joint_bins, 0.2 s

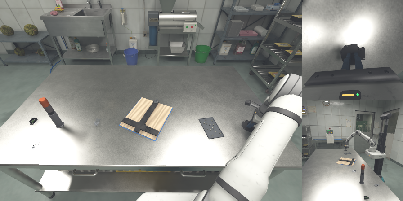R joints 44 54 79 9 42 -105, 550 -443 21, 13 2 -99, 81 -58 10, 12. Torso joints 455. Base. Head 0 43. Camera 6 151 731, 73 1 -69, 1 -100 0

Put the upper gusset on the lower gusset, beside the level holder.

128 128 128 128 128 128 1 128 128 128 128 128 128
